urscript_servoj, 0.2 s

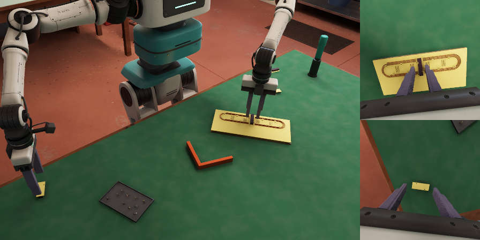R joints 59 96 -92 70 -75 61 -95, 261 -698 51, 0 1 -100, 91 -42 0, 80. L joints 93 24 -120 93 -88 60 16, 459 110 47, 0 -2 -100, 79 62 -1, 30. Torso joints 380. Base. Camera 1064 -785 854, -59 50 -63, 63 77 1
servoj([1.0340, 1.6711, -1.5990, 1.2238, -1.3025, 1.0631, -1.6542]) # right
rq_move(95) # right
servoj([1.6217, 0.4134, -2.0936, 1.6157, -1.5339, 1.0534, 0.2724]) # left
rq_move(195) # left
set_torso([0.380])
set_base([0.000, 0.000, 0.0000])

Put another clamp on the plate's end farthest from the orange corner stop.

servoj([1.0112, 1.6429, -1.6238, 1.1974, -1.2781, 1.0201, -1.6668]) # right
servoj([1.6440, 0.5220, -2.0499, 1.7002, -1.5010, 1.0090, 0.2860]) # left
rq_move(185) # left
